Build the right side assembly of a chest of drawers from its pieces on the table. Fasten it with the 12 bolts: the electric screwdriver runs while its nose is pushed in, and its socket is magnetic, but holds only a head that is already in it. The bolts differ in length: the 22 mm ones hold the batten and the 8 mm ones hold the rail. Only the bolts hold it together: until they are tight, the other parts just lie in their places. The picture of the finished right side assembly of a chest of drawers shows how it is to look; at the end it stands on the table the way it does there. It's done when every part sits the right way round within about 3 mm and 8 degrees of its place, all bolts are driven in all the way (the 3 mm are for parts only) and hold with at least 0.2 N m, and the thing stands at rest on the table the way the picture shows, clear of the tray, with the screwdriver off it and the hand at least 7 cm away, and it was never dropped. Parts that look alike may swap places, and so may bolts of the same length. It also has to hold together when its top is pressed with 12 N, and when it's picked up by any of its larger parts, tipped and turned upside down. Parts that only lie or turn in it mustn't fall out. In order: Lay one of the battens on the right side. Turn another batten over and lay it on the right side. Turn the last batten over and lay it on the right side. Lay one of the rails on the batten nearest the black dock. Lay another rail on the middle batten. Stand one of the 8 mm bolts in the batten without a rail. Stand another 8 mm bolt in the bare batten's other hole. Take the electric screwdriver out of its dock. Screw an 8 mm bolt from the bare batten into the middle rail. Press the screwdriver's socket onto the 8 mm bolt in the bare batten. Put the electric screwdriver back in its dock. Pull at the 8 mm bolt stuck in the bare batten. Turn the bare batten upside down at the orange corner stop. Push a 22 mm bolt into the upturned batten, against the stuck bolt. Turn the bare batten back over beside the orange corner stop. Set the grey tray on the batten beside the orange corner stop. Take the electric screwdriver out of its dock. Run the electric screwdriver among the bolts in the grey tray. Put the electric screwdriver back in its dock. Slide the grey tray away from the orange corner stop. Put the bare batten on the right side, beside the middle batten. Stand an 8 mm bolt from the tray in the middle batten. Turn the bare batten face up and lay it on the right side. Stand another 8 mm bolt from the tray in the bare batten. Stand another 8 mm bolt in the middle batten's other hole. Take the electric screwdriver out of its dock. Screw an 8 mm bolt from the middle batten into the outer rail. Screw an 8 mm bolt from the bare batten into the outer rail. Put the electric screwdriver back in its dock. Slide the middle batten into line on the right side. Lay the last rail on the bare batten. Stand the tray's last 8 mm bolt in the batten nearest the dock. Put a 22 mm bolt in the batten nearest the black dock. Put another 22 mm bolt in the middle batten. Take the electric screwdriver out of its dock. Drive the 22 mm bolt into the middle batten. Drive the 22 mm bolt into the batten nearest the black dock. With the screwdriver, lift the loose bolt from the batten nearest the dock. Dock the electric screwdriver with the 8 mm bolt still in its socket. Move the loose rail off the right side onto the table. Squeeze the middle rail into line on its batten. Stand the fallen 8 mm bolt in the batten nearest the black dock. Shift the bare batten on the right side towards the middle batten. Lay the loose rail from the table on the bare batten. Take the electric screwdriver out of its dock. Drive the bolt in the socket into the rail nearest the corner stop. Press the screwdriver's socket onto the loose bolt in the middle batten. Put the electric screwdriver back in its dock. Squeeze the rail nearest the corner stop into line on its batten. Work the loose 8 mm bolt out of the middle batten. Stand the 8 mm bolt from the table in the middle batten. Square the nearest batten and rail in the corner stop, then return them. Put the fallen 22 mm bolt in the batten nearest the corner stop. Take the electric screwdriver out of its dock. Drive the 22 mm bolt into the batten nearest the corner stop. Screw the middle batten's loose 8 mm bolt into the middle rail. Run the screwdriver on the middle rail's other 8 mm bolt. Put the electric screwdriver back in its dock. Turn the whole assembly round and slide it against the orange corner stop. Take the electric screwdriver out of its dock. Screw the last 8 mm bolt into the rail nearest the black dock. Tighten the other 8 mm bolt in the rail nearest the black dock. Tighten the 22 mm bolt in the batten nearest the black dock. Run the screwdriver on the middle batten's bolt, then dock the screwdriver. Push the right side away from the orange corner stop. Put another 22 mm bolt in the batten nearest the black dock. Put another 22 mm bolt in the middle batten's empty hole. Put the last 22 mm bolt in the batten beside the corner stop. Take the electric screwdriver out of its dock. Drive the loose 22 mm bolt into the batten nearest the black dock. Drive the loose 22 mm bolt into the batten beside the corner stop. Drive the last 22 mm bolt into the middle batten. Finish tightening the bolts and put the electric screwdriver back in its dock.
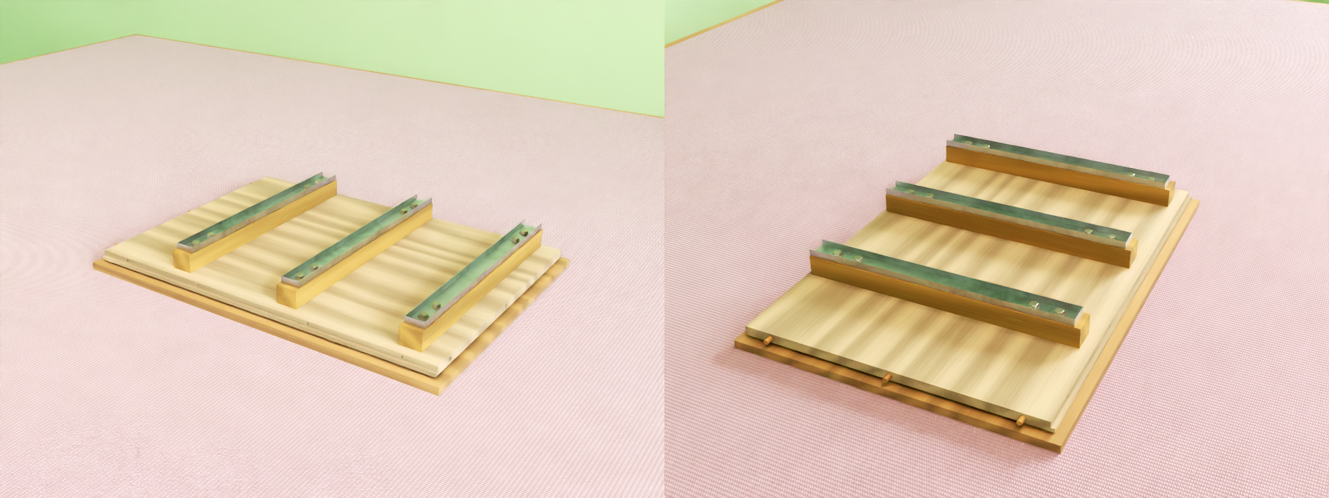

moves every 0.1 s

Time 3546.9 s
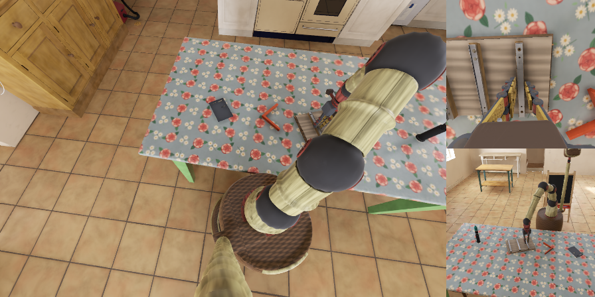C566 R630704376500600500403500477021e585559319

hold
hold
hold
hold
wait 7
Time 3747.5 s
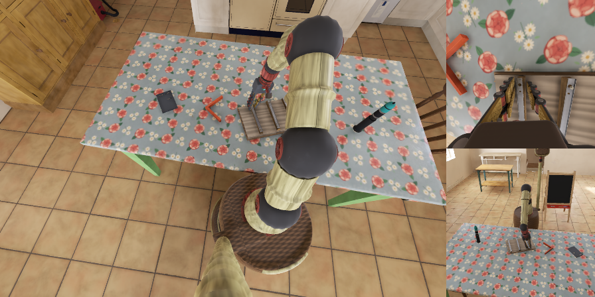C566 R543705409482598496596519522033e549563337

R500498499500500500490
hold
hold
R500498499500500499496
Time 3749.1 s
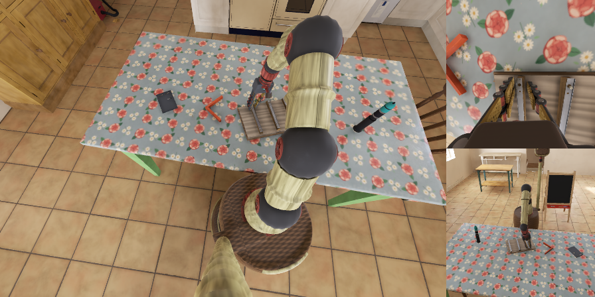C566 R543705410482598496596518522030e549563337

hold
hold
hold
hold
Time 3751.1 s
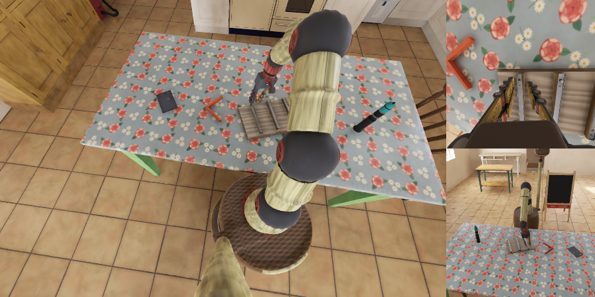C566 R545696410482598496596518522030e549559334

hold
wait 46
R500498499
R501497500
R505495501501500499510
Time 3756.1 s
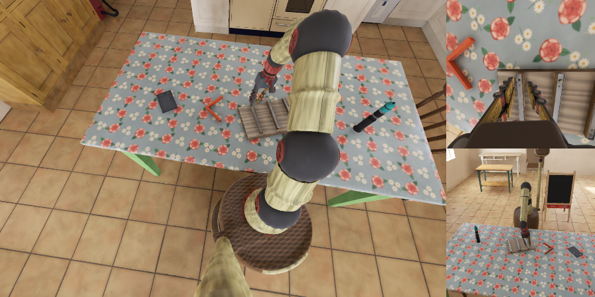C566 R545696410482598496596518522030e549559334

R512494502501500497500
R520494503501500495500
R528496506502500493500
R533499507502500492500
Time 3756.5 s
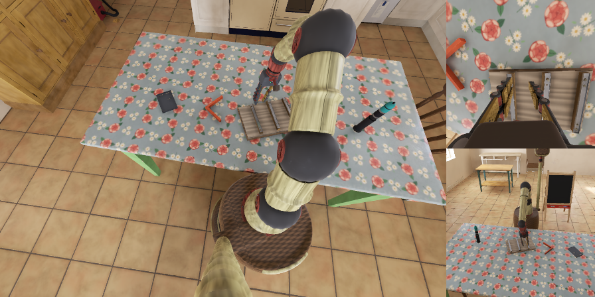C566 R554695412489599498597511523041e551558333

R534502507502500492500
R530504507502500492500
R522505505502500494500
R513505503501500496500
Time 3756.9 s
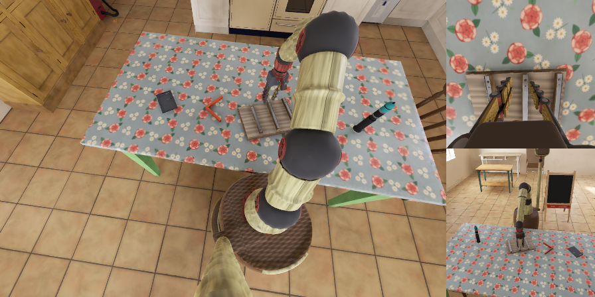C566 R566697415498600501597501523040e553560335

R506504500
R502502499
R500501499
R499500499
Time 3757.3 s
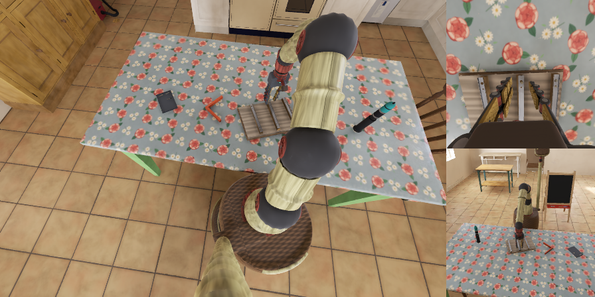C566 R568699416500600501597500523040e554562336

hold
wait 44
R499498498500500500496
R499500498
R499502499
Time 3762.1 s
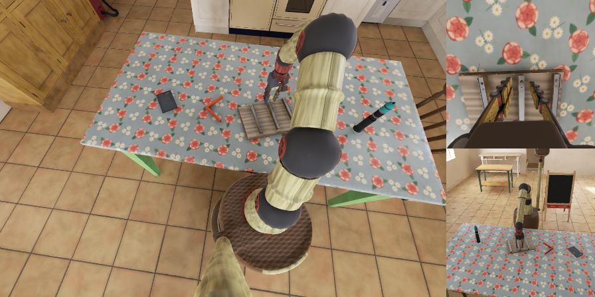C566 R568699416500600501597500523040e554562336

R500504499500500500506
R500505499
R500506498
R500505498
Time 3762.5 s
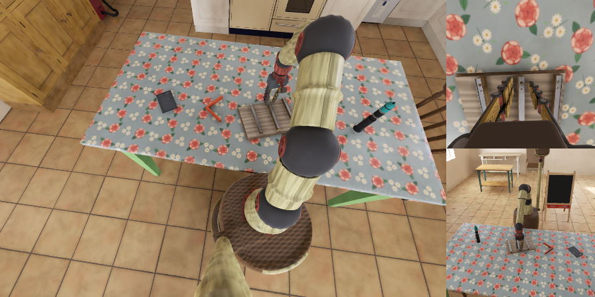C566 R568702416500600500597500523036e554563337

R500505499
R500504499
R499503499
R499501499
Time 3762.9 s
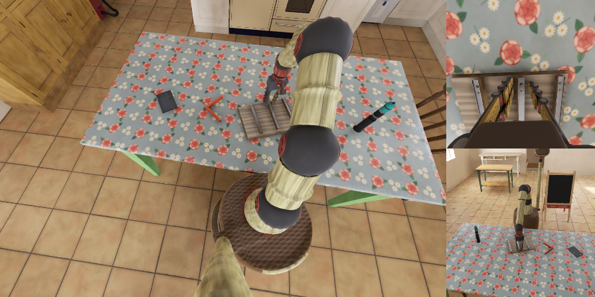C566 R568704416500600500597500523036e555565338

hold
hold
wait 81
R499499499501500499494
hold
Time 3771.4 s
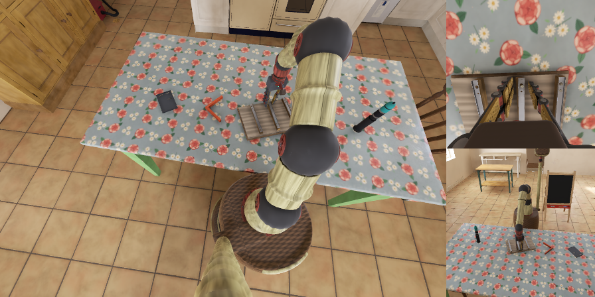C566 R568705416500600501597500523036e554565338

R499499498500500500500
R499499498500500500504
hold
R499498499500500500500
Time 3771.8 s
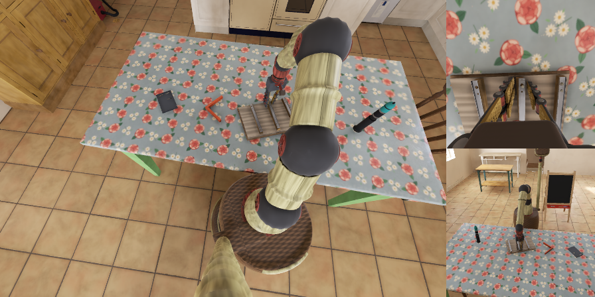C566 R568705416501600501597499523030e554565338

hold
R500498499500500500486
hold
hold
